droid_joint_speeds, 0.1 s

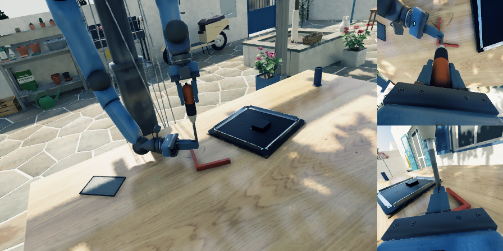R joints -16 8 37 136 -54 30, 496 38 834, 63 78 0, 78 -63 0, 2. L joints -22 14 109 0 -110 0, 508 41 1024, 22 -9 -97, 38 93 1, 38. Torso joints 776. Base. Camera 1183 -272 1342, -80 35 -49, 47 87 -16

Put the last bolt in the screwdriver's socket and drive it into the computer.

[0.00, 0.00, 0.00, 0.00, 0.00, 0.00, 0.90, 0.00, 0.00, 0.00, 0.00, 0.00, 0.00, 0.69, 0.000, 0.000, 0.000, 0.00]
